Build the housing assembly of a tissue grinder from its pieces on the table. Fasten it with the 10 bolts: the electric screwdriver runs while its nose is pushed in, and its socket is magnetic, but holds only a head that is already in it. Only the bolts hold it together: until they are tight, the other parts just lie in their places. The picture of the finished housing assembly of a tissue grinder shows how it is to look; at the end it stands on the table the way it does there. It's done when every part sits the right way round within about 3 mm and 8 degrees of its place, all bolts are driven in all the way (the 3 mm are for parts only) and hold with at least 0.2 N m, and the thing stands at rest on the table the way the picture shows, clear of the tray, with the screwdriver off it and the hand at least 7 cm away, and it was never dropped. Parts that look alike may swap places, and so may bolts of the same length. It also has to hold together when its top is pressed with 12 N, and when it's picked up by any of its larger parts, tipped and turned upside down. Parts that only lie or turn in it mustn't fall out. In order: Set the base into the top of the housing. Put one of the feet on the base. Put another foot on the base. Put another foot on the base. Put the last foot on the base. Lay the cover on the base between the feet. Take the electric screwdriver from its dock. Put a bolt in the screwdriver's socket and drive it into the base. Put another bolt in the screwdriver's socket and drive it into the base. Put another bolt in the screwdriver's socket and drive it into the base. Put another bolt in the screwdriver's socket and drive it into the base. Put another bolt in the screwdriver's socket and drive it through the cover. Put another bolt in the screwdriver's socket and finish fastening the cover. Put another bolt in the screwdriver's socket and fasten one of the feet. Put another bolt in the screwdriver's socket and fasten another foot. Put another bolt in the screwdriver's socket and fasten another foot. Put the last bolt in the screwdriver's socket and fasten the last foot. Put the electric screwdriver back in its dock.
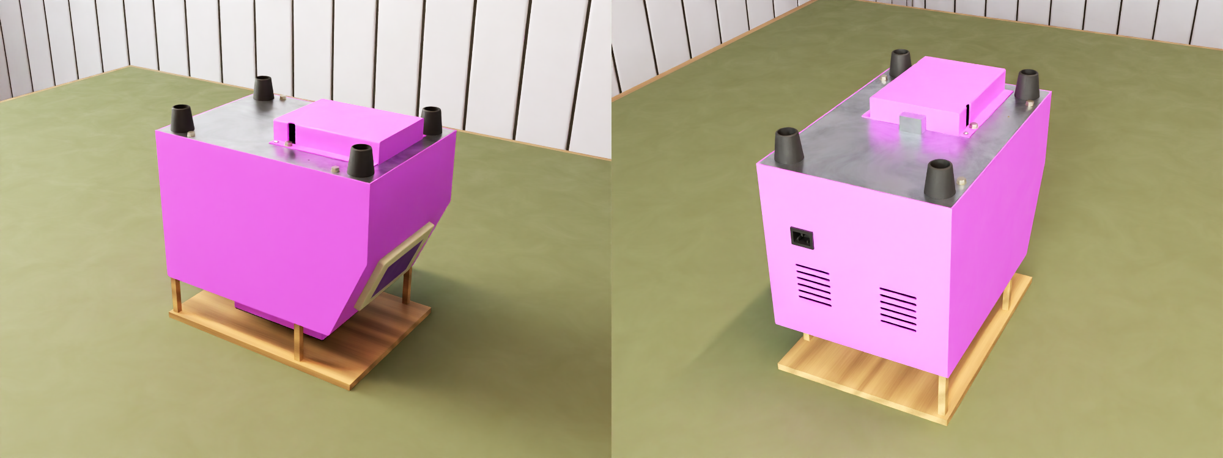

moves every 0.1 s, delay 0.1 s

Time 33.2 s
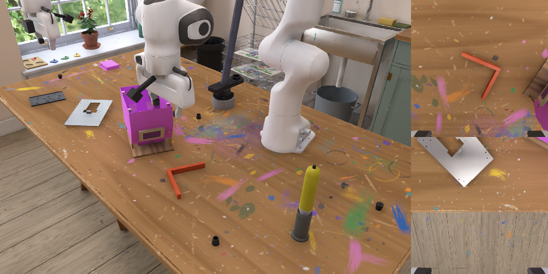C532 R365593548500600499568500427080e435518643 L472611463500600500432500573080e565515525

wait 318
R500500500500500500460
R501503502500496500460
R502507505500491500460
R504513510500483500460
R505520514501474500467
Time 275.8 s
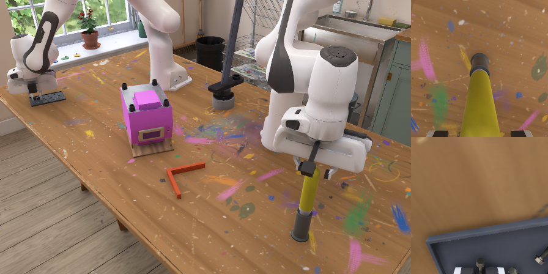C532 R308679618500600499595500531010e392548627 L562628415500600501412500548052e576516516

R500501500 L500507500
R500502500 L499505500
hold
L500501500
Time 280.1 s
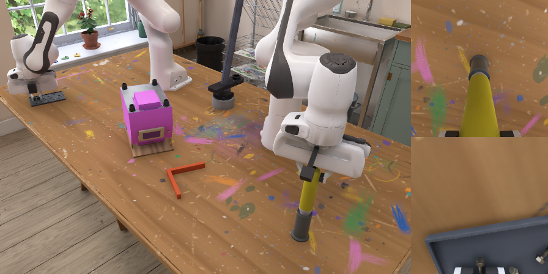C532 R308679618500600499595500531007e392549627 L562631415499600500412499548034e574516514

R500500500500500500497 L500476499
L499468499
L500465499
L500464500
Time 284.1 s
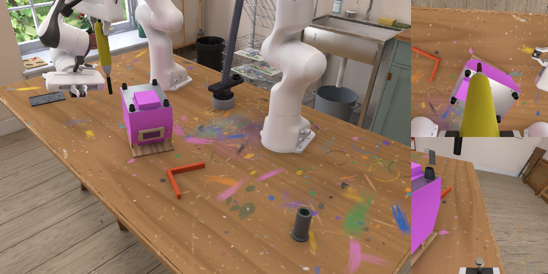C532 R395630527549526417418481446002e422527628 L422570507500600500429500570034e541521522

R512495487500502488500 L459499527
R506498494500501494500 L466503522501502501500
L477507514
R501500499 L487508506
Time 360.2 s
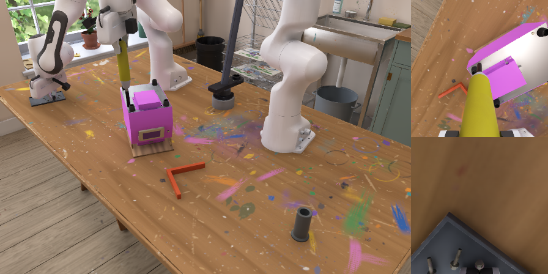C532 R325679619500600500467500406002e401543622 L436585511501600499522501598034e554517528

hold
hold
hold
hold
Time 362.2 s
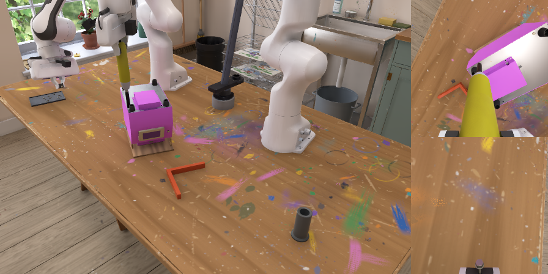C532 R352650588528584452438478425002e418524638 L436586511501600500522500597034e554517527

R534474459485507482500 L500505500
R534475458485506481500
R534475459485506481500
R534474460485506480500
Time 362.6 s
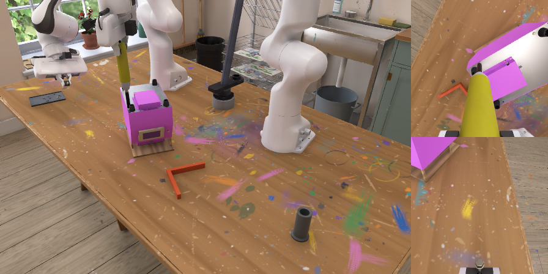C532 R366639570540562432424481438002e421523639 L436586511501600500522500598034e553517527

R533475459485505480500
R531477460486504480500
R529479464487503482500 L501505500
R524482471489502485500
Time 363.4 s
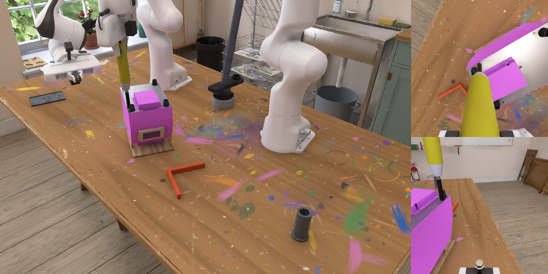C532 R387623544550517415414499449002e423523636 L436587511501600500522500598034e553517527

hold
hold
hold
hold
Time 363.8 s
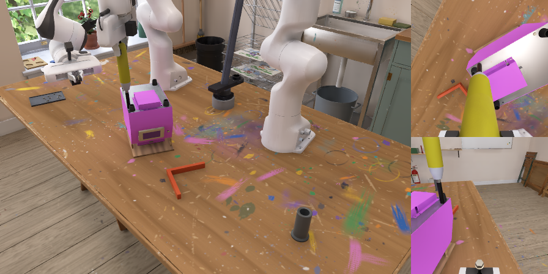C532 R388622543550516415414500449002e423523636 L436587511501600500522500598034e554517527

hold
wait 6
R501500498 L500504499
R504501493 L500501499
R509502486 L501497499
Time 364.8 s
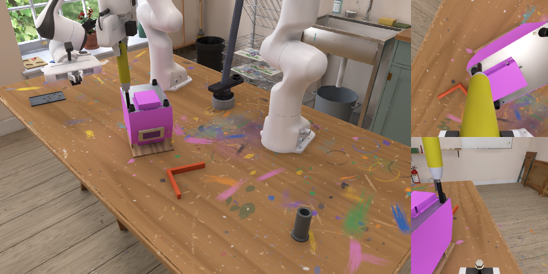C532 R388623543550516415414500449002e423523636 L436587511501600500522500597034e553517527

R515505477 L501491499
R521508468 L500485499
R523508461 L499477499
R522506461e505508479 L495477501
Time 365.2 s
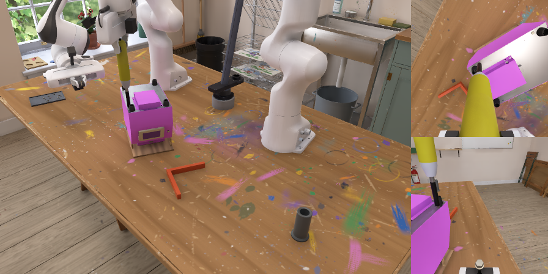C532 R393625534550516415414500449002e422525631 L436583511501600500522500597034e554517528

R518504469 L486481504
R513503479 L475484506
R506502490 L464486508
L457486509501503500500
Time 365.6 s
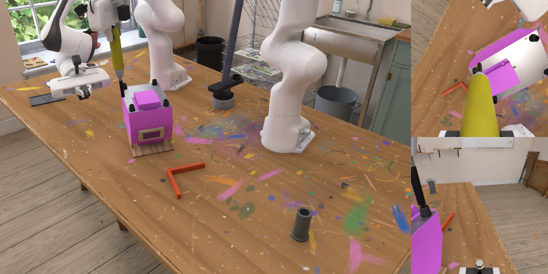C532 R401627520550516415414500449002e424528624 L430575512501600500522500597034e549518526

R500500500 L454488511501509500500
L457489511500517500500
L464491510500527500500
L471494507500534501500
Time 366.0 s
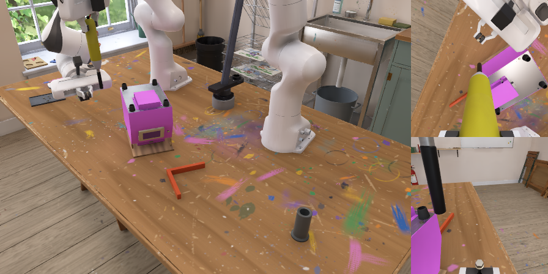C532 R402627520550516415414500449002e424528624 L412570517502600500535499593034e531526519

L478497505501537501500
L485501504500537501500
L491505503500536500500
L495507503500531500500
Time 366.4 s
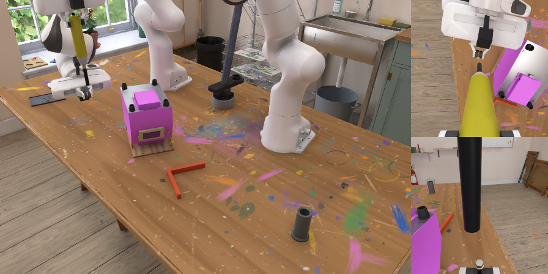C532 R401627520550516415414500449002e424528624 L402569519501600499579499561034e520534517

L498505500500517500500
hold
L500498500
hold
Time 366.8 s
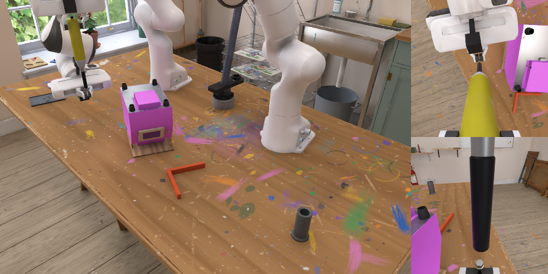C532 R401627520550516415414500449002e424528624 L401571520501600499593499536034e519535517

hold
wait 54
R500499500500500500490
R500497500
R500494499
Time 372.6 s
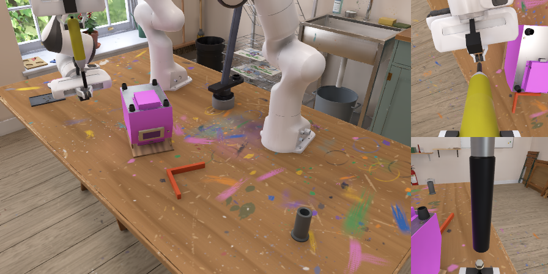C532 R401627520550516415414500449002e424528624 L401571520501600499593499537034e519535517

R500492499
R500492499
R500494499
R500495499
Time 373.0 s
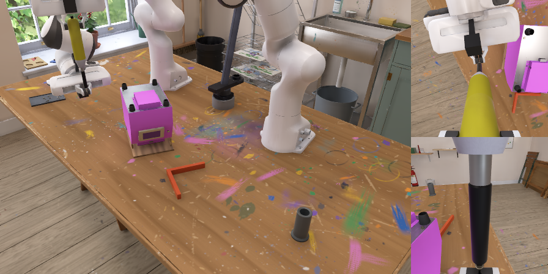C532 R401624519550516415414500449002e425527625 L401571520501600499593499537034e519535517

R500495500
R500496500
R500497500
L500500500500499500500
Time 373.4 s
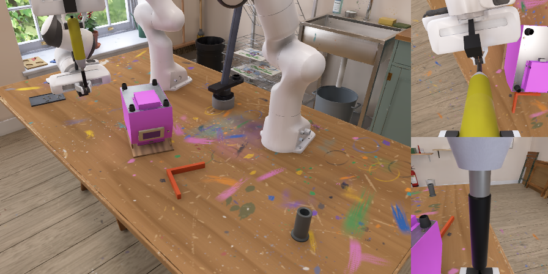C532 R401622519550516415414500449002e426526626 L401571520501600499593499537034e519535517

R500498499 L500501500500497500500
L500501500500491500500
R500498500 L500501500500483500500
L500501500501475501500
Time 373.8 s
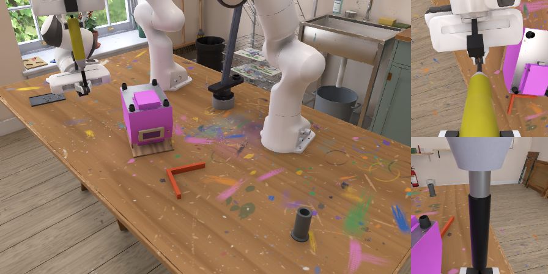C532 R401622519550516415414500449002e426526626 L401571520501600499589499546034e519535517

L500499500501468501500
L500500500500464500500
L501500500500463500500
L501500500500463501500
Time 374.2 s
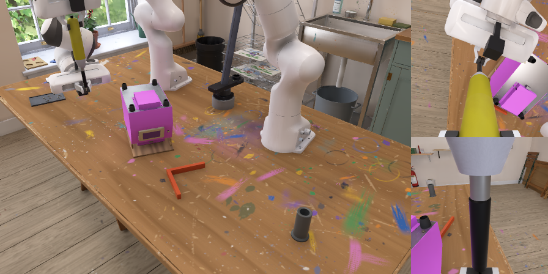C532 R401622519550516415414500449001e426526626 L401571520501600500556500583034e519534518

L500500500500463500500
L499501500501463500500
L500501500501463500500
L500500500500463500500
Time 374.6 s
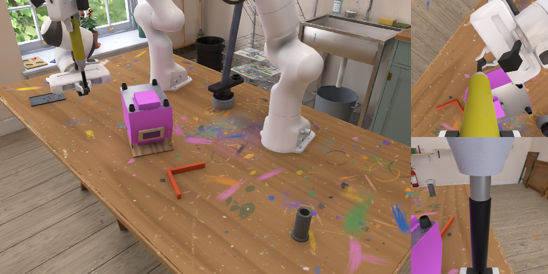C532 R401622519550516415414500449001e426526626 L401571519501600500502500600034e519534519

L500500501500462500500
L500500500501462500500
L500500499501463500500
R501499499 L500500499501464500500
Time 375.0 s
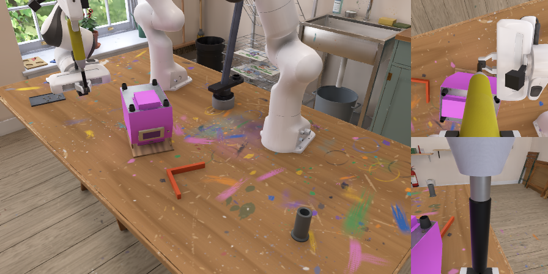C532 R401622519550516415414500449001e426526626 L401571519500600501447500585034e519534520

L500500500501466500500
L500500500501472500500
R500499500 L499500500500480500500
L499500500501490500500
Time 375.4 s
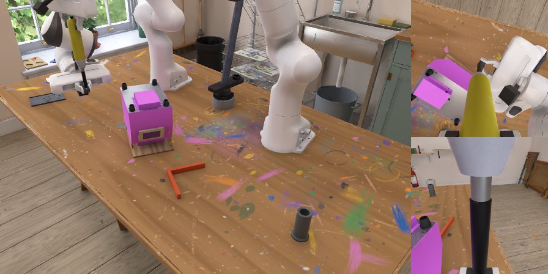C532 R402622519550516415414500449002e426526626 L401571519501600501415500552034e519533521

L499500499501500500500
R500499500 L500500500500509500500
L500500501500515501500
L500501501501517501500
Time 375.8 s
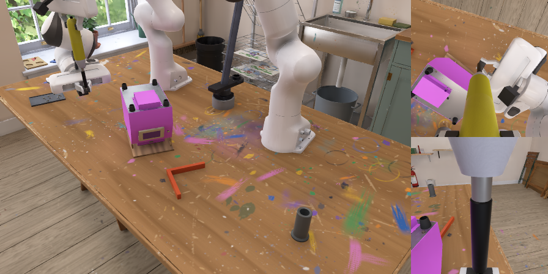C532 R402622519550516415414500449002e426526626 L401571519501600501417500555034e519534521

R500499500 L500501500501516500500e500501494
L500501500501513500500
L500501499501508500500
hold
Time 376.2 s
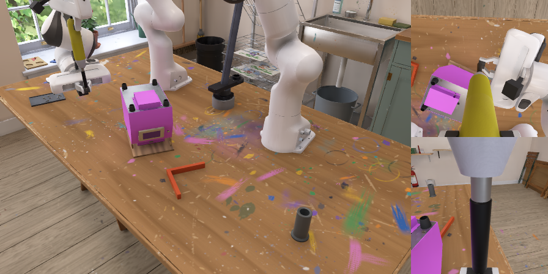C532 R402622519550516415414500449001e426526626 L401571519501600501431500572034e519534520

hold
L500501500500500500500
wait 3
R500499500500500500514
R500499500500500500511
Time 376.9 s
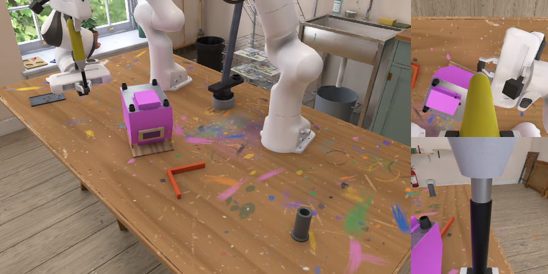C532 R402622519550516415414500449001e426526626 L401571519501600501432500573034e519534520

L500500500
hold
hold
hold
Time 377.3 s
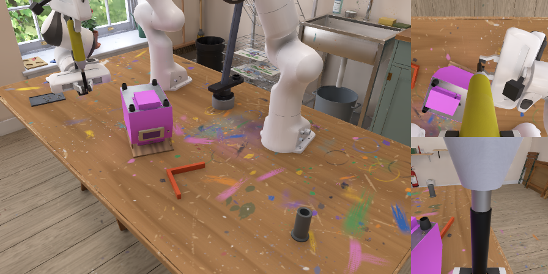C532 R402621519550516415414500449012e426526627 L401572519501600501432500573034e519534520

R500502500
R500504500
R500507500
R500509500
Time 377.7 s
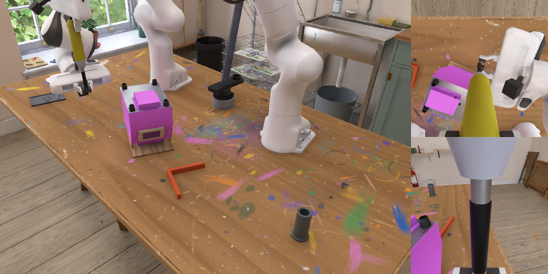C532 R402622519550516415414500449012e426526626 L401571519501600501431500573034e519534520

R501509500
R501506500
hold
hold
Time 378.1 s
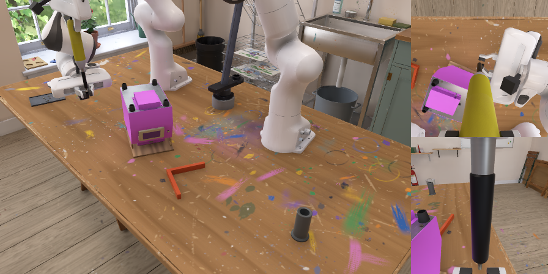C532 R402626519550516415414500449012e424528624 L401571519501600501431500573034e519534520

hold
hold
hold
hold
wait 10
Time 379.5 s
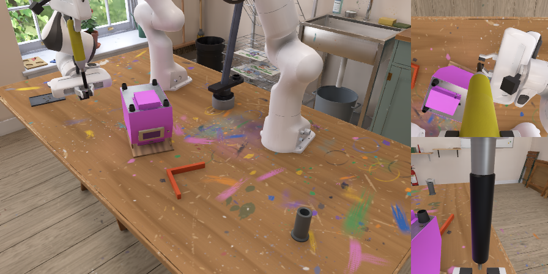C532 R402625519550516415414500449012e424528624 L401571519501600501431500573034e519534520

hold
hold
hold
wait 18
R498500503 L500498500500504500500
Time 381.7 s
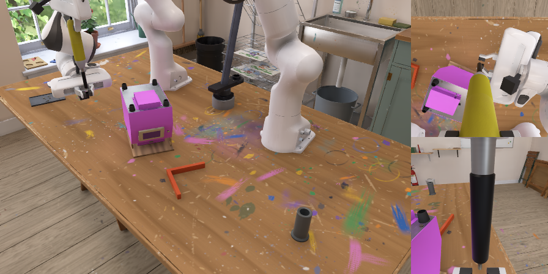C532 R402625519550516415414500449012e424528624 L401571519501600501431500573034e519534520

R494502509 L500496500500512500500
R489504516 L502495501500520500500
R485507522501500500500 L506495504500526500500
R481510525505500500500 L513496510500529500500
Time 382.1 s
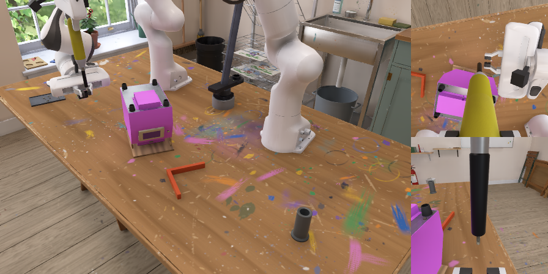C532 R399627524550516415414500449012e424527625 L401570519501600501449500586034e519534519

R480511527509501500500 L522498516500532500500
R479512529513501500500 L530500519500533500500
R473516534516502501500 L536501522499532500500
R469519539518503501500 L539501525499528500500
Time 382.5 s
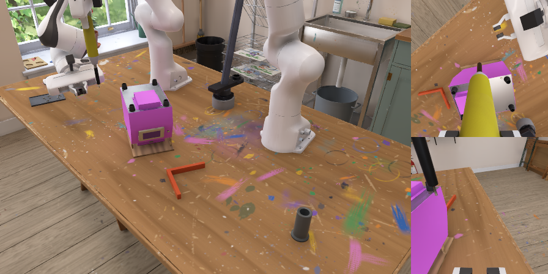C532 R390632536549529418413508451012e422526629 L412571526501600500496500600034e529527521

R467520543519504501500 L542502527500520500500
R467520544520504502500 L543503528500510499500
R467520543520505502500 L543502530500504499500
R467520542519505503500 L543501531
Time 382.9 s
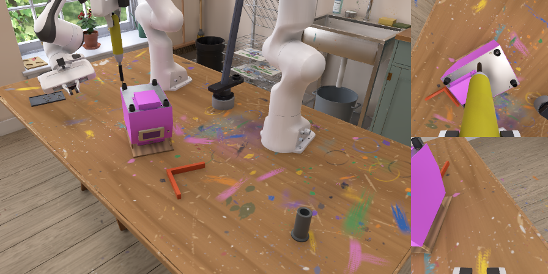C532 R376640555544551426410519460012e421525633 L430572538501600500521500598034e547518528

R467520543519506503500 L544502531
R467519543519506503500 L542503528
R467518543519507503500 L537503525
R466518541519507504500 L528504518
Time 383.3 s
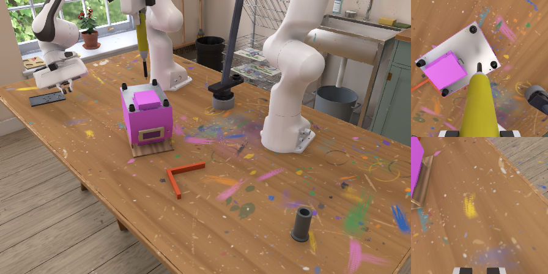C532 R362649573536571440407526474012e419525635 L448574550501600500522500598034e565515537

R465519539518508505500 L518505512
R464521538518508505500 L510505506
R465522540518509505500 L504503503
R467521541518509506500e490511487
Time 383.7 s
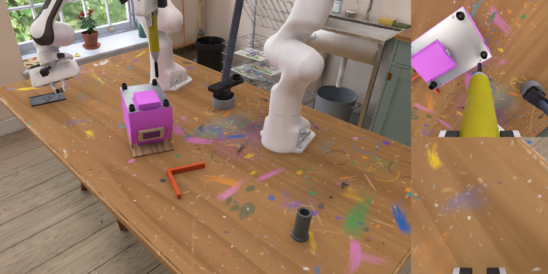C532 R347657591525587457403525493012e415527633 L456577554501600500522500598034e574516540

R468519543517509506500
R467516543517509507500
R466517544517509507500
R467517541516509508500
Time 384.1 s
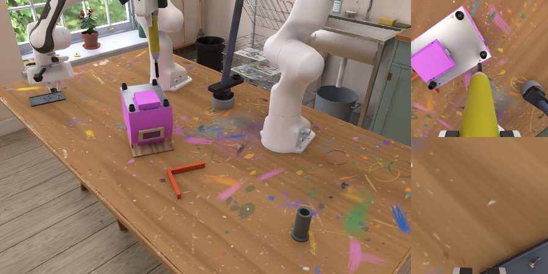C532 R334664610513596477402516511012e410532629 L455577555502600500522500598034e574516540

R467516539515509508500
R471513534513508507500
R479511526509506506500
R487507516506503504500
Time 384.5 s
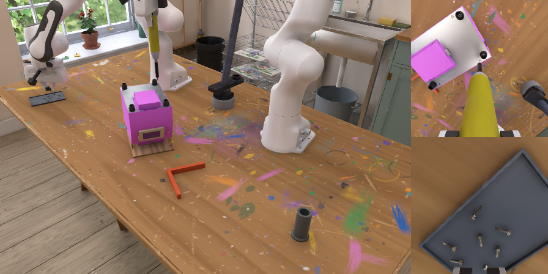C532 R321671626503600496404504526012e404539623 L455577555502600500522500598034e574516540

R494503506503501502500
R499501501
hold
hold
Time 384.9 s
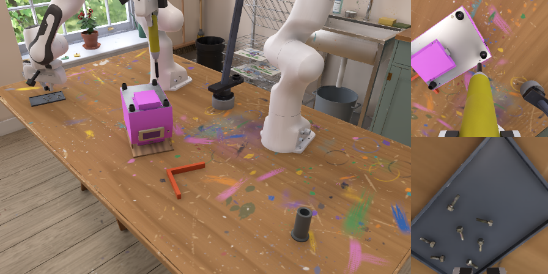C532 R319672628500600500404500528012e403542621 L455577555502600500522500598034e574516540

hold
hold
hold
hold
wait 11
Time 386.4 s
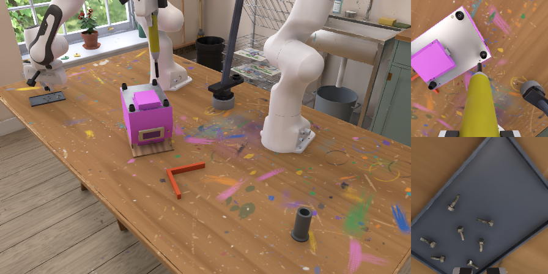C532 R319672628500600500404500528012e403542621 L455577555502600500522500598034e574516540

hold
hold
hold
hold
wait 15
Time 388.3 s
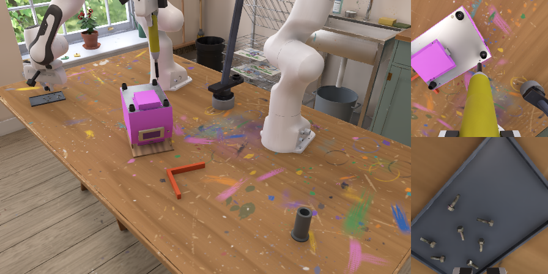C532 R319672628500600500404500528012e403542621 L455577555502600500522500598034e574516540

hold
hold
hold
hold
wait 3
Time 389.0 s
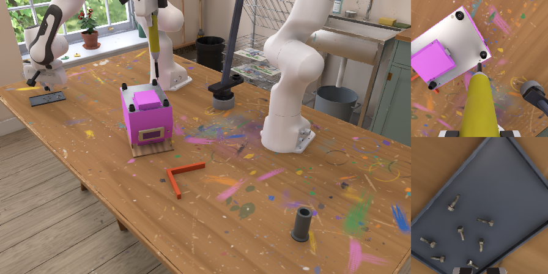C532 R319672628500600500404500528012e403542621 L455577555502600500522500598034e574516540

hold
hold
hold
hold
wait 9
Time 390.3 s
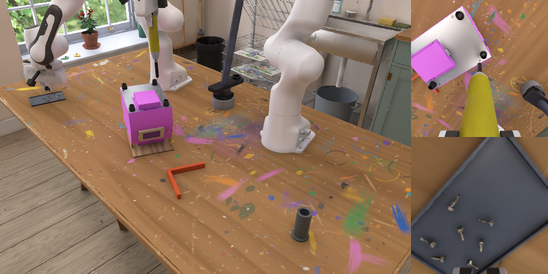C532 R319672628500600500404500528012e403542621 L455577555502600500522500598034e574516540

hold
hold
hold
hold
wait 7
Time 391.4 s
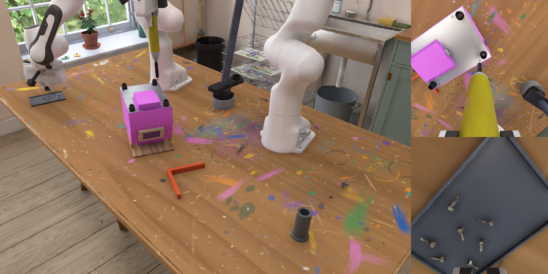C532 R319672628500600500404500528012e403542621 L455577555502600500522500598034e574516540

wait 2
R500500500500500500503
hold
R500502500500501500500 L501501500
R500504500500502500497 L501504500
